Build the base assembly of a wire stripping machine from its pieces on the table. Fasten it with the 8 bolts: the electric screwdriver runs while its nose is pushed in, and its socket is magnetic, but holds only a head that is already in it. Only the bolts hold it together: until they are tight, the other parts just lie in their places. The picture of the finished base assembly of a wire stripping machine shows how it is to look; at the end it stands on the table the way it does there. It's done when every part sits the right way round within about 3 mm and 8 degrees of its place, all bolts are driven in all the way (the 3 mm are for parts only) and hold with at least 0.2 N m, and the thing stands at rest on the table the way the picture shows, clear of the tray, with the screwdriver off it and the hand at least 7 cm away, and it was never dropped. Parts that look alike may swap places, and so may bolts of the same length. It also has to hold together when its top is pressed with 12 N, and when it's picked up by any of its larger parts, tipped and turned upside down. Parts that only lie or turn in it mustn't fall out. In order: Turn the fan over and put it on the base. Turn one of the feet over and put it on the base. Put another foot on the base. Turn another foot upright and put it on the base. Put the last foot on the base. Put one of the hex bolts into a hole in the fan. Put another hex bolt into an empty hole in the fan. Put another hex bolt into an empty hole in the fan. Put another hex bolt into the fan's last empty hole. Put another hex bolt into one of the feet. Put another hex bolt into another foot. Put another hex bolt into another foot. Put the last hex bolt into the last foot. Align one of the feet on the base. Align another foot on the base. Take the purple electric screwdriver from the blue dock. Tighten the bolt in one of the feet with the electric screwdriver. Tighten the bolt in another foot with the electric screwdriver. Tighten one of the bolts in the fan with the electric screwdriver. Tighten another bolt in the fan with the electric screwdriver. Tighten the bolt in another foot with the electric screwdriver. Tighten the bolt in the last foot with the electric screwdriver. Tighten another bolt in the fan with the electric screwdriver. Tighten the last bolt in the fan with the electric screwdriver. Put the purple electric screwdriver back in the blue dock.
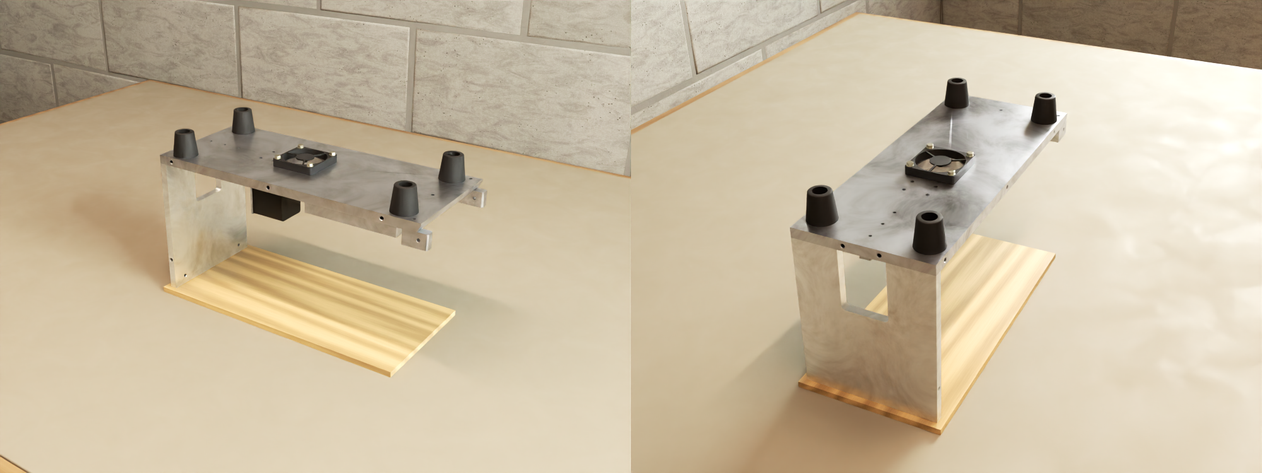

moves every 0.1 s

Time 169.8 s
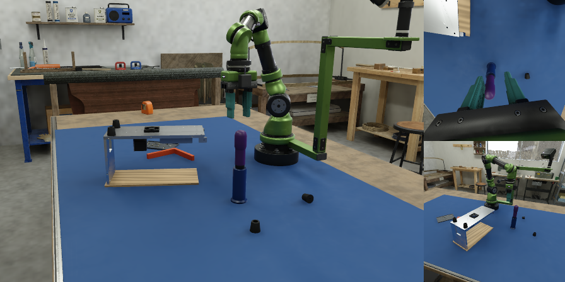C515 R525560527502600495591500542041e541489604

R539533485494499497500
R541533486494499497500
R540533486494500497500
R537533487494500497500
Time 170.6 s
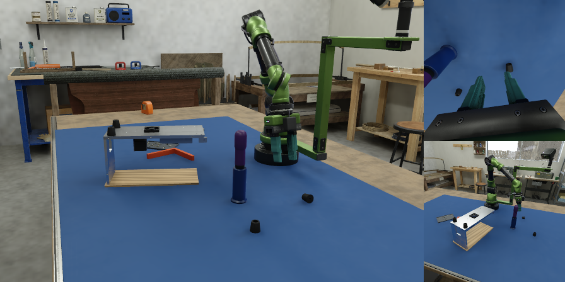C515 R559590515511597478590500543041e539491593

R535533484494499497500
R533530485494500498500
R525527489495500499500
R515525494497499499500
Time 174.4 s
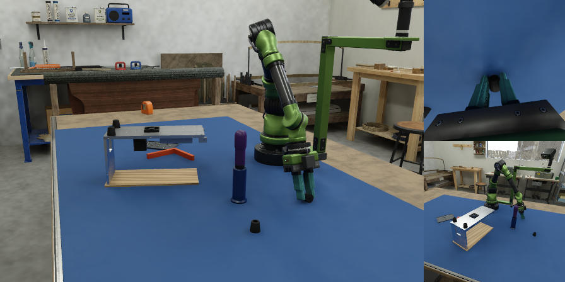C515 R573615510514595471590500544024e543499569

R500493501
R500490501
R501488500
R501491500
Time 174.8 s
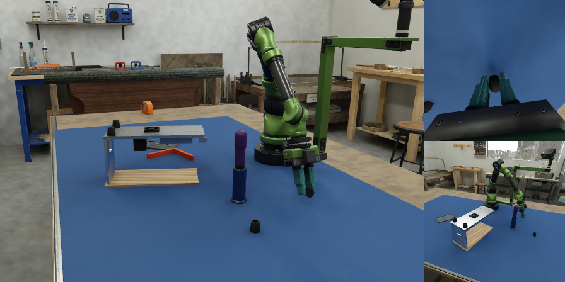C515 R573610510514595471590500544024e542497572

R500496500
hold
hold
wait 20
R496497502502499502500e495501503
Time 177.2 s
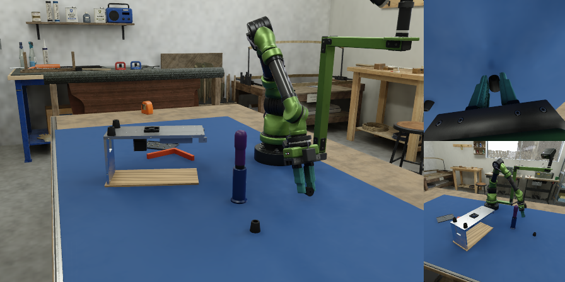C515 R573610511514595472590500544024e541497573

R490493504504499504500
R481488507508498506500
R473484510511497508500
R469480513513497510500
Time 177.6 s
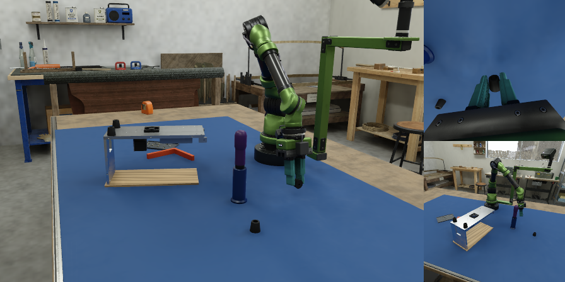C515 R563604514505599484588503547024e539496577

R468476514514497511500
R469475514514497511500
R468475514514497511500
R468474514514496511500
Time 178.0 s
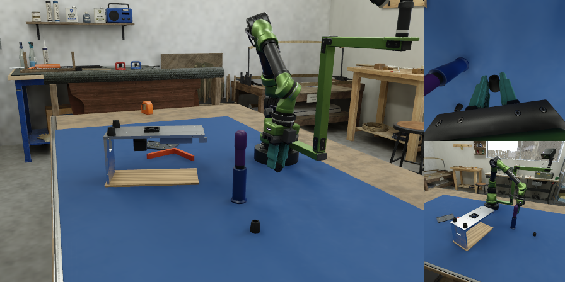C515 R549592520488599505585508553024e541493581

R470474514515496511500
R469474514515497512500
R467475515514497512500
R466476515514496512500
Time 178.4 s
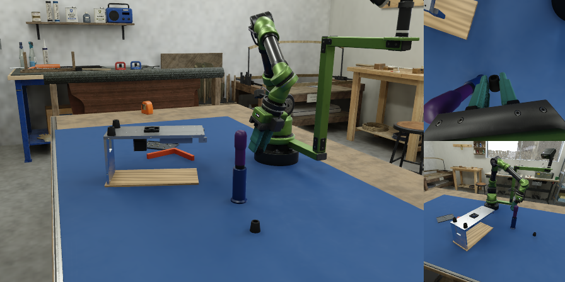C515 R535581526471593524580510559024e544492581

R467477514514496512500
R469479516514497511500
R471482518514497511500
R472484521515496512500
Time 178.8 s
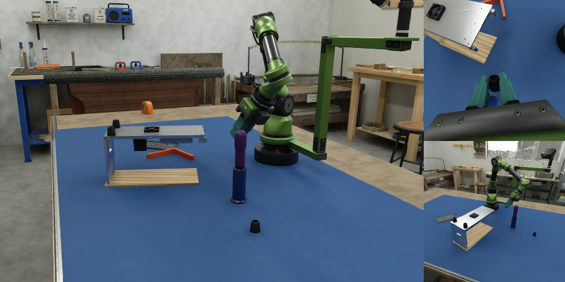C515 R521572534454579540575510566024e546492580

R473485524515496512500
R472488527514496511500
R471492529514497511500
R472495531514497511500
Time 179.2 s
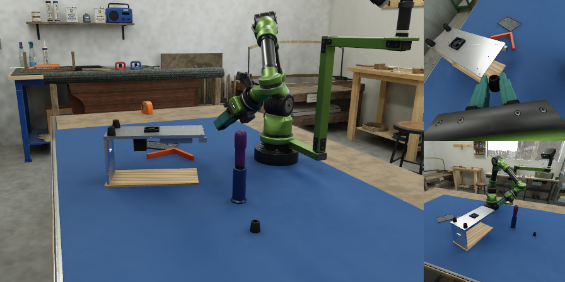C515 R508568546439559552569508572024e547492581

R474496531514496511500
R474496532514496511500
R474495532514497511500
R475495531513497511500
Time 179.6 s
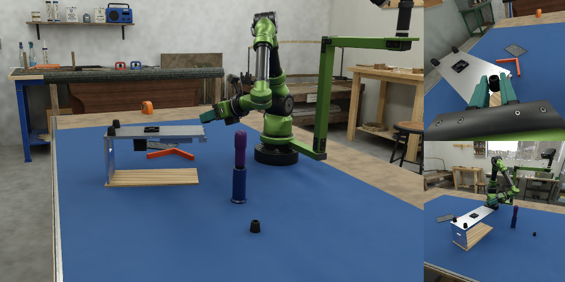C515 R496566560428536559564504577024e547491581

R476497528513497510500
R480502523511497508500e488505496
R486507518508498506500
R493510511505499504500
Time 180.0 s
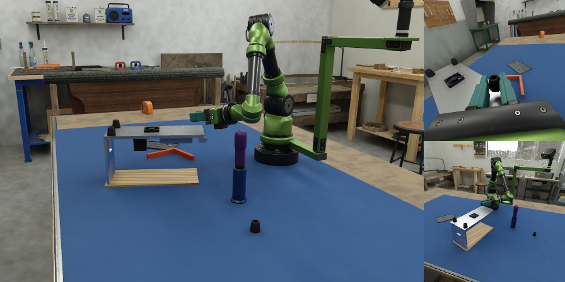C515 R488567569422519560561500579024e543493580

R498511504
R500508500
R500503500
hold
hold
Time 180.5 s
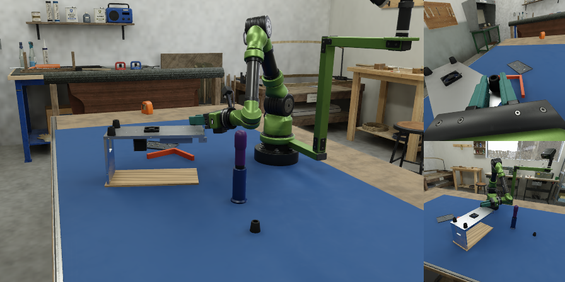C515 R488570569422518560561499579024e541495577

hold
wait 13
R501501500500501501500
R502503499500501503500
R501503499500501503500
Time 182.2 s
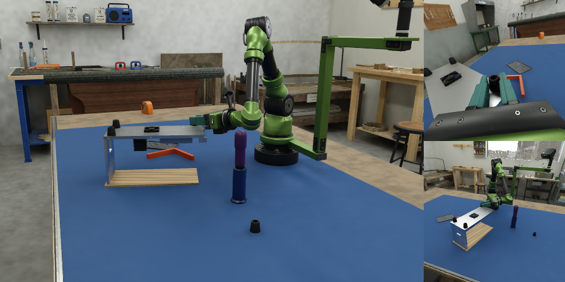C515 R488570569422517561562500579024e540496576

R500503500
R500502500
hold
hold
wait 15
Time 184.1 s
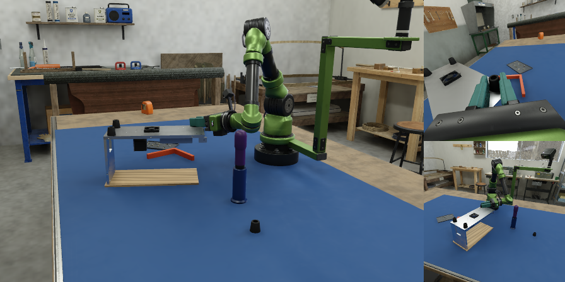C515 R488571569422515561562501578024e539497575

hold
hold
hold
R500500500500500500514
R500500500500500500513
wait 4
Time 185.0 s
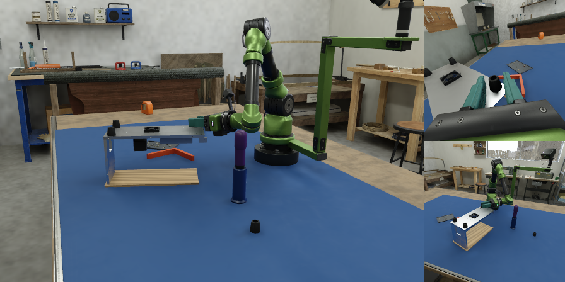C515 R488571569422515561562501578037e539497575

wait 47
R501493500
R501483499500500499500
R501474489498499496500
R501469477496499493500
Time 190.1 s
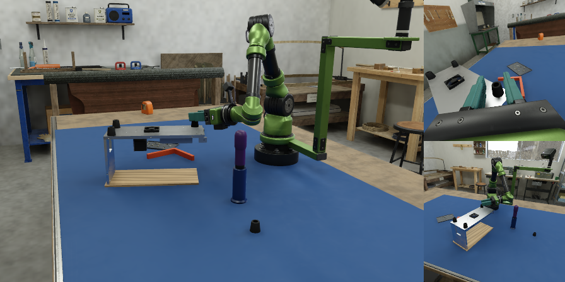C515 R488566569422517561562501579037e544493579

R501470466495498490500
R502473459493497488500
R505475455493496487500
R508477453493496487505
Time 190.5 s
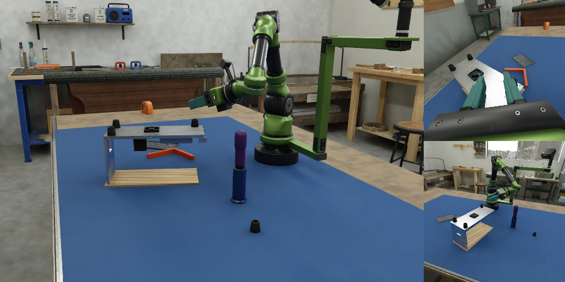C515 R490552550425537555558497581037e549490583

R513484453492496486500
R517492454492496486500
R521499454493496487500
R525503453493497487500e491512478
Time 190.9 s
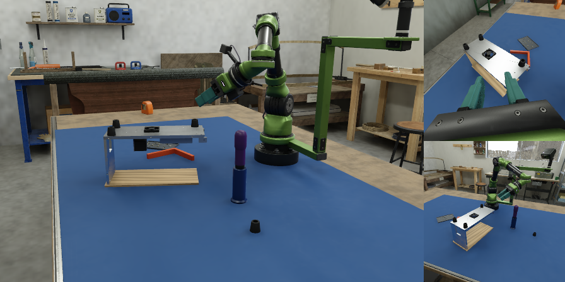C515 R498548529432558545552495585042e548493577

R527504452493497487500
R526505452493497487500
R526508452492496487500
R525513452492496486500
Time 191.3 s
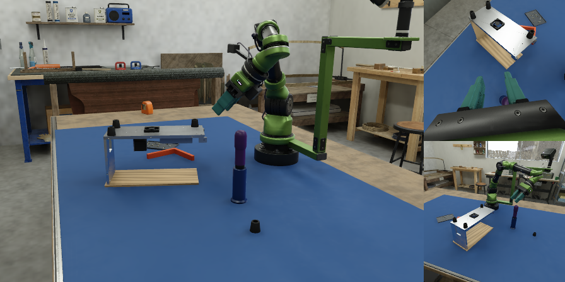C515 R511550508445576535547493588042e546500565

R522521454492496486500
R518530458492496486500
R515538464492497486500
R514544469492497487500e481523486
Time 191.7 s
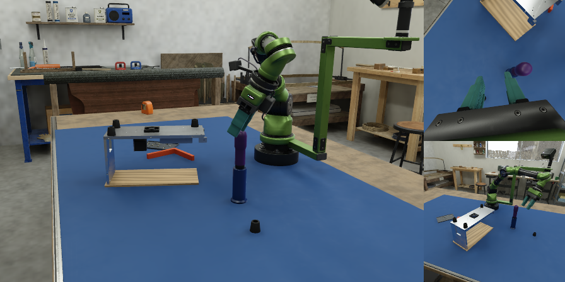C515 R520562490462589524541493591042e543510554

R512547473492497487500
R510548476492497487500
R510548475492497487500
R510546473492497487500
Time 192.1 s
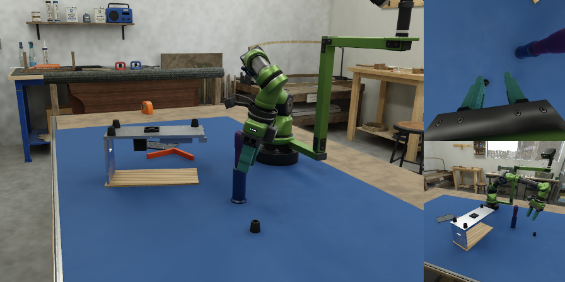C515 R525580480477596514536495593042e535521549

R510544474492497487500
R510543475492497488500
R507540481494498491500
R505535488496498494500
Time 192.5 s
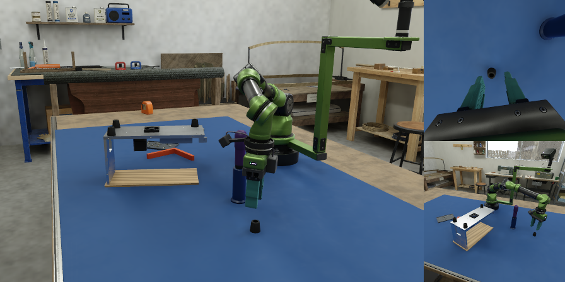C515 R530601468497600502531499595042e531533544

R502526493
R499517497499500499500e494512499
R499509499
hold
